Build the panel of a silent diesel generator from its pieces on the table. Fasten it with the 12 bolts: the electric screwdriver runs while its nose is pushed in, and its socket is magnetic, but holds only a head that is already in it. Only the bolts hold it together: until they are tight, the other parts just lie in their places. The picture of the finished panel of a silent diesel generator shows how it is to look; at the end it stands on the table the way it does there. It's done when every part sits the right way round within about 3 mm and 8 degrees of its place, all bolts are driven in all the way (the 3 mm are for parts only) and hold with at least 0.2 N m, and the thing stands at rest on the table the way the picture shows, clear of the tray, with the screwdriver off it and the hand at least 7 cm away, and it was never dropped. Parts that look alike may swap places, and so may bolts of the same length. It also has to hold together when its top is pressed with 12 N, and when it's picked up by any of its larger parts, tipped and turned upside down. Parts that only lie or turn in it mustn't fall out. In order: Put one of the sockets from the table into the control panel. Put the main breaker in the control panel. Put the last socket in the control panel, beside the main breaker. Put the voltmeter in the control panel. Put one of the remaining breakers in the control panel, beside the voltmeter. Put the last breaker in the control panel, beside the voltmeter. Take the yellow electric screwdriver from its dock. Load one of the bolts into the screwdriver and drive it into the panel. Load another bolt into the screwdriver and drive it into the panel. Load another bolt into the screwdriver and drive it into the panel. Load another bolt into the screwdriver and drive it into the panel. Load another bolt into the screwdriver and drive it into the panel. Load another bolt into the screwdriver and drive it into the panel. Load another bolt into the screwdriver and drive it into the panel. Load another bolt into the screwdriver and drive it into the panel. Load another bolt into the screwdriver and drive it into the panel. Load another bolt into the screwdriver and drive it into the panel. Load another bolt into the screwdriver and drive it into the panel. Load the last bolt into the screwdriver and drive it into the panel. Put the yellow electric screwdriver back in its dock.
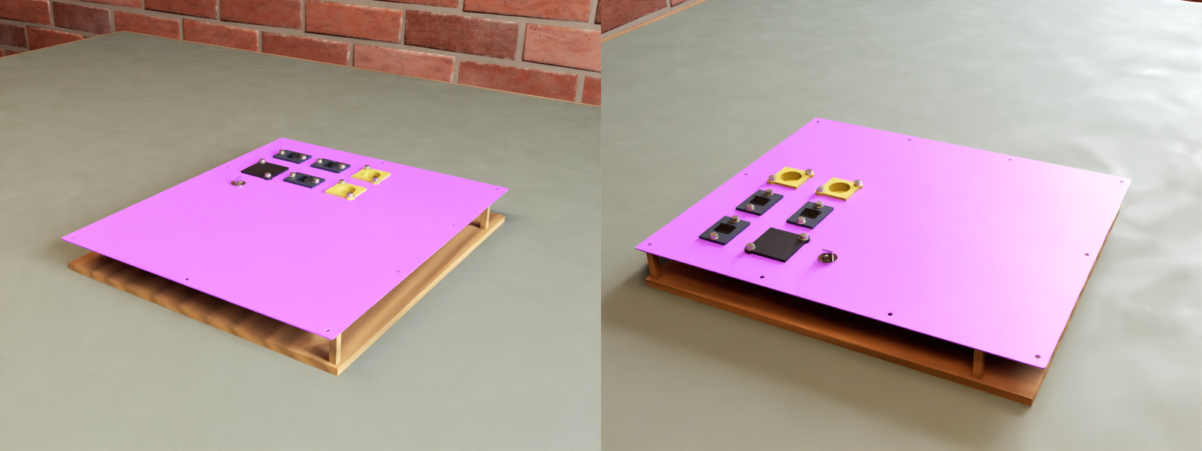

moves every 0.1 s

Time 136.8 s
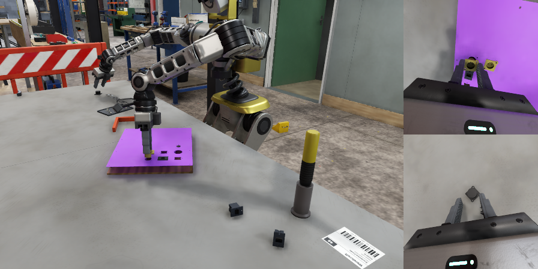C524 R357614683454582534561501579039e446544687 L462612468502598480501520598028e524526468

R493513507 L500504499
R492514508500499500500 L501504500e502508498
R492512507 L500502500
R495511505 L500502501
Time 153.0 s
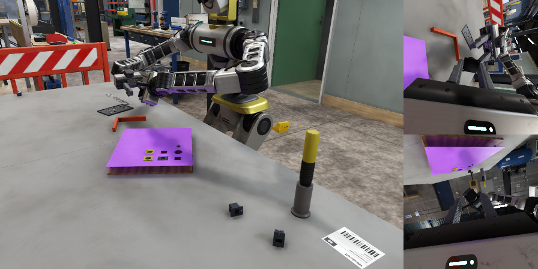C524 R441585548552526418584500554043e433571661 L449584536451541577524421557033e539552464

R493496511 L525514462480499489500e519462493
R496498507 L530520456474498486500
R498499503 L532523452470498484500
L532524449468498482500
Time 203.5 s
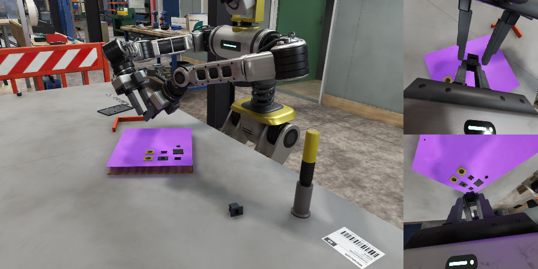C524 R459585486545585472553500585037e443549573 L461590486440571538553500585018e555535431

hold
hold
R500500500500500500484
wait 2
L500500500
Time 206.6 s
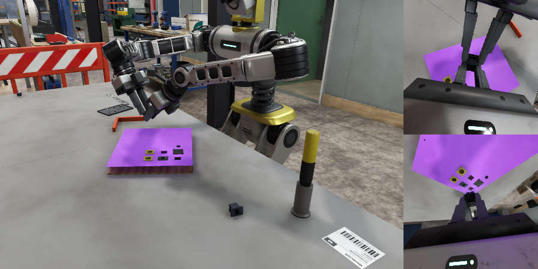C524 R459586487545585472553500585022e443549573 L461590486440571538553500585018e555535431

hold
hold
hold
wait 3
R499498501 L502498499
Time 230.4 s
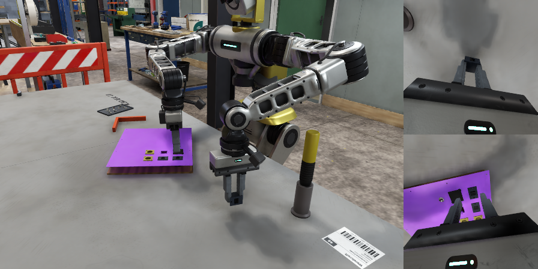C524 R484610470505600497506496400043e462547543 L524617411503600494404501472021e588536430

R486465529489494484500 L482480528511527502500
R483464534487493482500 L479484537514534503500
R482465536485493481500 L476487541515537506500
R482465535484493481500 L475488542516538508500
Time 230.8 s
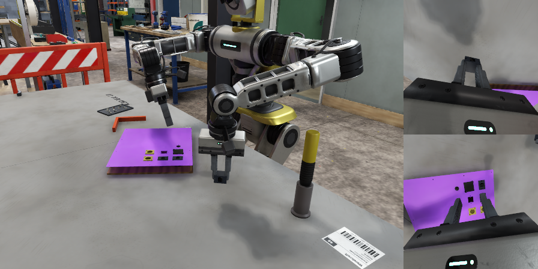C524 R478595483528594481512477403043e445548567 L517609425500599510401499514021e584534430

R483468533486493482500 L475489543515539511500
R485472529487494484500 L475489544515538513500
R488479522490495489500 L477489543515537515500
R492486514493497493500 L477487542514537517500
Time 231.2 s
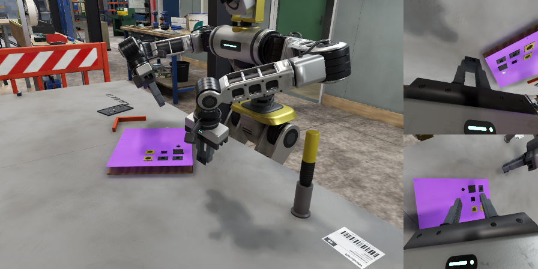C524 R471581497552578465513453413043e441553587 L505604445497593536430472566021e577536429

R496493506 L476488542514536520500
L476488543514535522500
R499500500500500499500 L476488541513533524500
L476488540513532525500e481508501
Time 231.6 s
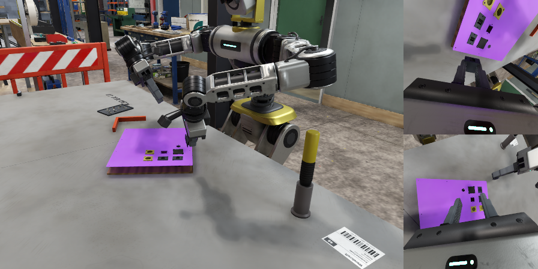C524 R470579499555575464512450414043e440554589 L495599463493582556483443581021e570539429

L476488540512531527500
L476487541512529529500
L477487540512527531500
L477487539512526532500
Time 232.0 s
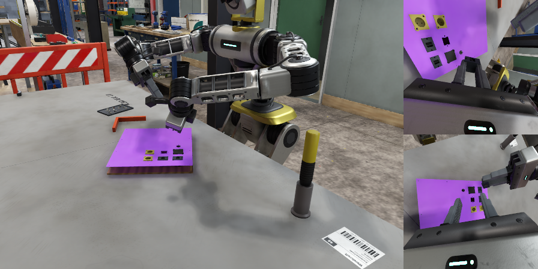C524 R470579499555575464512450414043e441554589 L485593481490567574542435564021e561545430

L479488536510522531500
L482490531508517528500
L487492523506512521500
L490495515504508513500
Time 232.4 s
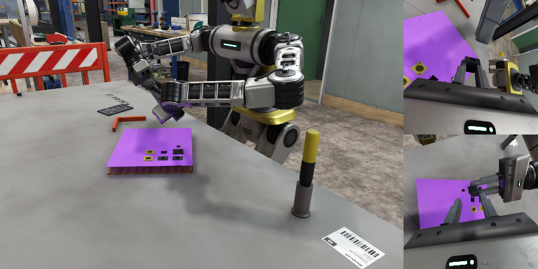C524 R470579499555575464512450414043e441554589 L478589493488554584576451542021e554552433

L495498507502504506500
L498499502501501502500
L500500500
hold
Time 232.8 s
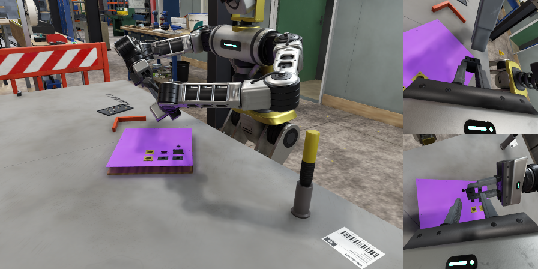C524 R470579499555575464512450414043e441554589 L476588496488550586582457537021e553554433

hold
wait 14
R500500500500500500494
R502502499
R503504498501499500500
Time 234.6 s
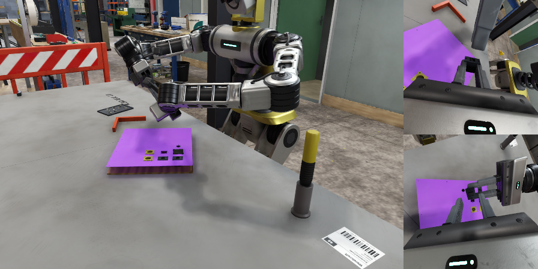C524 R470579499555575464512450414037e441554589 L476588496488550586582456537021e553554433

R505507496
R507509495501499499500
R508511495501500499500
R507511495501500500500
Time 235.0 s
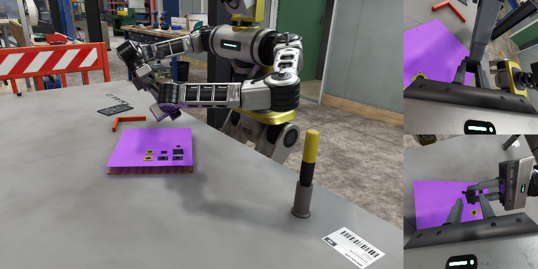C524 R473583497557575466512451414037e441555587 L476588496488550586582456537021e553554433

R505508496
R504505497
hold
hold
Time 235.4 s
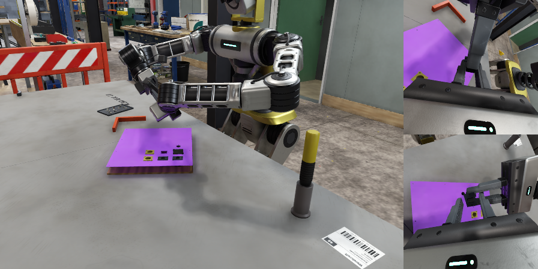C524 R475585496556575466513452413037e442556585 L476588496488550586582456537021e553554433

R500500500500500500483
hold
hold
hold
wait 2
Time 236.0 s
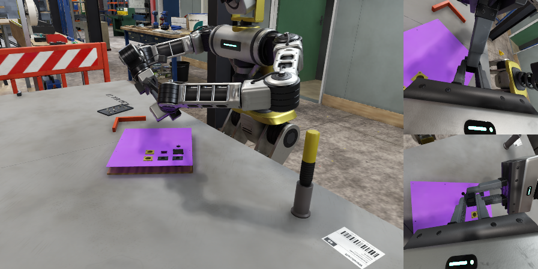C524 R475585496556575466513452413023e442556585 L476588496488550586582456537021e553554433

R500500500500500500490
R500500500500500500490
R500500500500500500490
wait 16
L500500500500500500516
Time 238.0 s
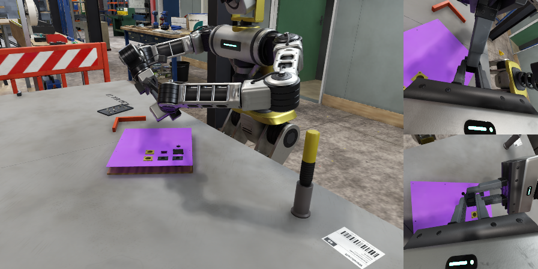C524 R475585496556575466513452413022e442556585 L476588496488550586582456537021e553554433

hold
hold
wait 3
R499499500 L500499499
R498497501 L501497496
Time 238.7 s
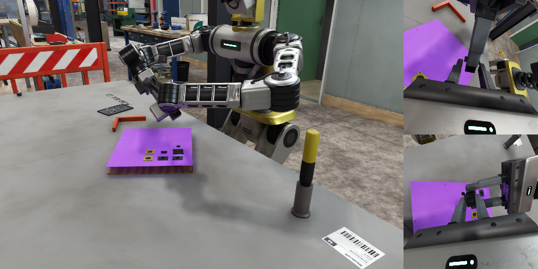C524 R475585496556575466513452413022e442556585 L476588496488550586582456537037e553554433

R497497501501501501500 L503494490
R495498499502502504500 L506491482499499498500
R495504494505504510500 L510489475497497495500
R496513488508506517500 L515488470494495491500e517480493
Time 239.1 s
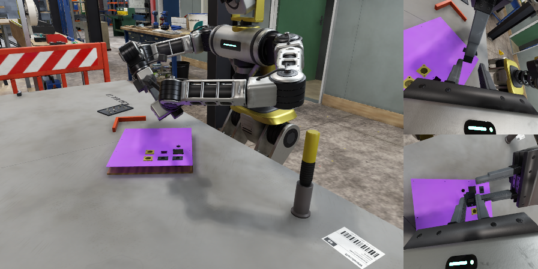C524 R473585495550580467513456411022e441554584 L478585489488552585580455539037e556551432

R498523481511509523500 L523489467492492487523
R500532476512512529500 L533489466490490484500
R501535475512514530500 L543490466488488483500
R501533477510512527500 L549489466488487483500
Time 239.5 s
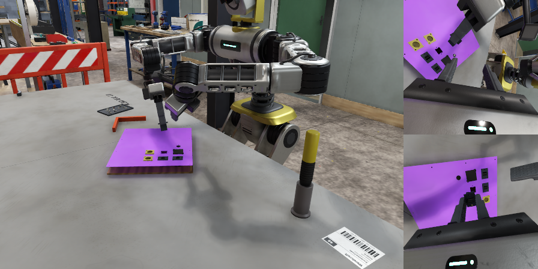C524 R472597486511597478511477403022e445546567 L492580474489566574562446557060e570542429

R501528482507509521500 L552489465488486483500
R501523488504506514500 L555490462488485484500e551486506
R500517494502504508500 L557489460488485485500
R501512498 L558487458488484486500
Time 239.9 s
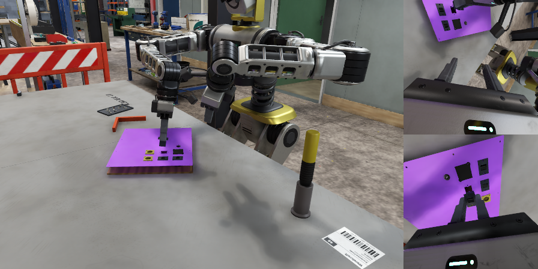C524 R472607480487598486505487401022e452545554 L515575458491580559535447577060e591536431

R501507500 L558487457487483486500
L558487457487483487500
R500500500 L556488458487483488500
L552490458487482489500
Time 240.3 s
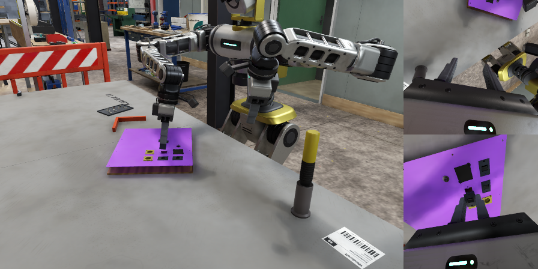C524 R473609480487598486505487401022e453546554 L539570440493591541504459591060e609537438

L547490459487482490500
L542490461487481491500
L538489464486481492500
L534488466486481493500
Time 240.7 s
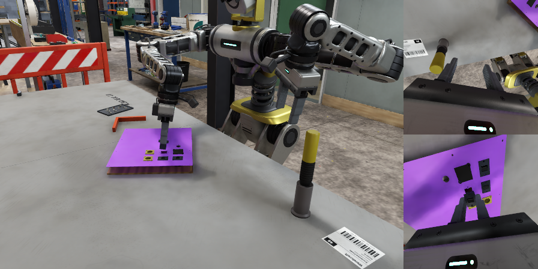C524 R473609480487598486505487401022e453546554 L557566424496598521474478594060e618538444

L528488469487481494500e510495508
L522490474488482496500
L514492479490486497500
L506495485493491498500
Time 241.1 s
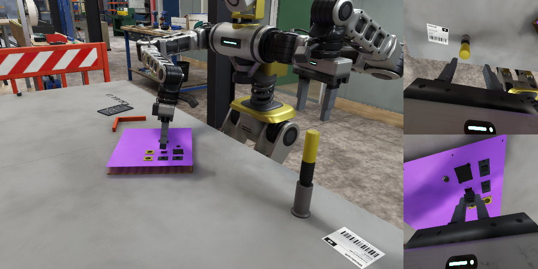C524 R473609480487598486505487401022e453545554 L566562414498600505451494587060e622537446

L500497490496495499500
L499499495
R500500500
hold
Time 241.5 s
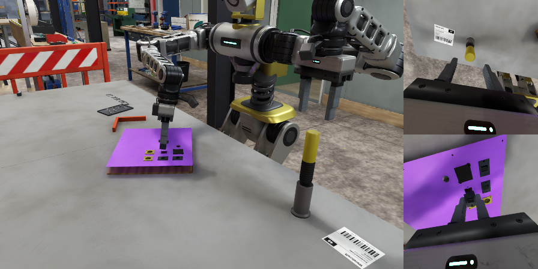C524 R473609480487598486505487401022e453545554 L567560410500600500446499584060e621537446

hold
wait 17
R500501500 L500502500
R500505500 L500505501499500500500
R501507500 L501512501
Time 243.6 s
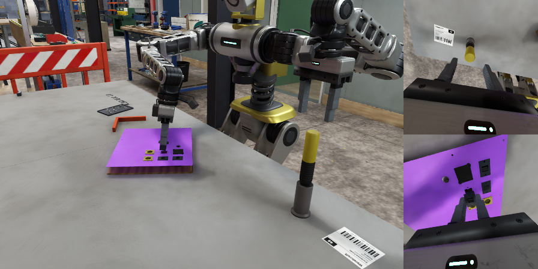C524 R473610480487598486505487401022e453546554 L567562410500600500446500584060e621537446

R501507500 L501519499
R500505500499499501500 L501524499
R500504500 L501527499
R500502500500500500500 L500527500499500501500
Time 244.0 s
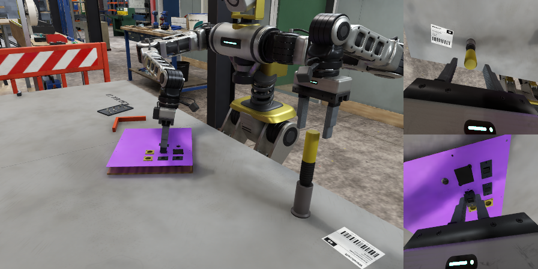C524 R473612480486598485506486401022e453547554 L567572410500600500446500584060e624537449

R501501501 L500527500
L500526500
R501501502 L499524500
R501501502 L499519500
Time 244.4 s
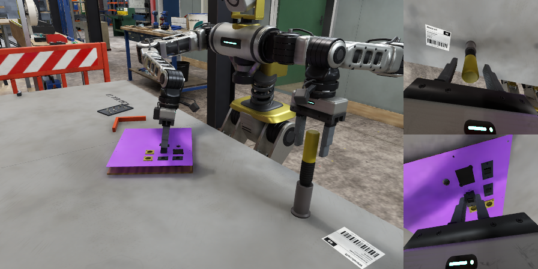C524 R473613480486598486505486401022e453547554 L567583410499600499446500584060e626537451

R502500502 L500513500
R502500501501500499500 L500507500
R501501501503500497500
R500501500505500496500 L500500501500500500468
